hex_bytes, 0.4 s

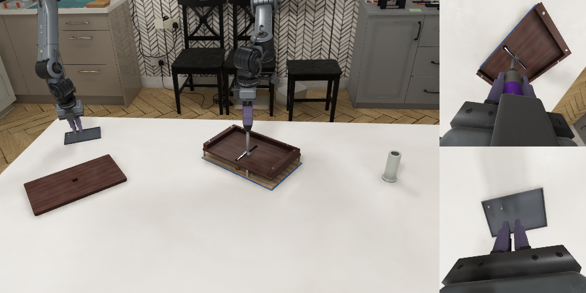R -624 760 1365, -2 98 21, 97 -3 25, 13. L 66 619 1131, 0 100 0, 9 0 100, 35. Base. Camera 812, -3 54 84, 100 5 0

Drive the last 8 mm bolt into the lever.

9137178968978046DBD5A805804824800800800BBC800800800
